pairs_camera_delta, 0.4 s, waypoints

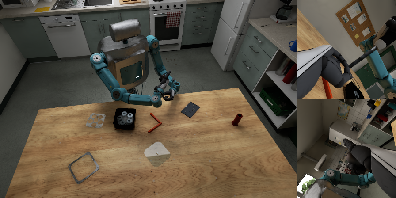R 81 -185 1215, -36 -85 38, 92 -25 31, 0, tips 66 95 79, 21 30 69, 5 31 60. L 103 -12 1327, -91 18 -36, -39 -64 66, 0, tips 18 -41 106, 19 -53 108, 7 -45 63. Base. Camera 1902, -3 -67 -75

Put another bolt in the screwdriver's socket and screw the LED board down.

R: position x=+0 y=+0 z=+0 rotation rx=-0.1 ry=+0.0 rz=+0.1 thumb thumb_x=-2 thumb_y=+0 thumb_z=+1 index index_x=+0 index_y=+1 index_z=-4 middle middle_x=+1 middle_y=+3 middle_z=-1 | L: position x=+0 y=+0 z=+0 rotation rx=-0.1 ry=-0.2 rz=+0.2 thumb thumb_x=+2 thumb_y=-13 thumb_z=-7 index index_x=+4 index_y=+17 index_z=-15 middle middle_x=+0 middle_y=+0 middle_z=+0 | base forward=+0 left=+0 turn_left=+0.0
